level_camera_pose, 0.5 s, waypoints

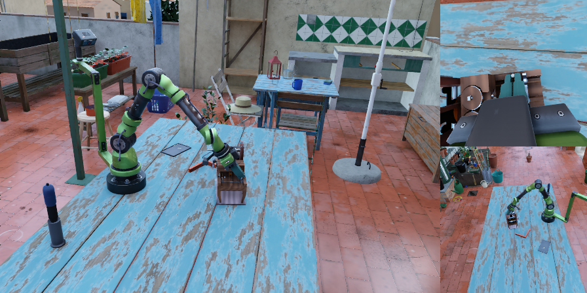R 111 698 1312, 59 80 10, 9 6 -99, 6. Camera 811, 2 40 92, 100 -4 0
R528675578559580510509506401006

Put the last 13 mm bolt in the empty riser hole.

R528675578559580510509506401021
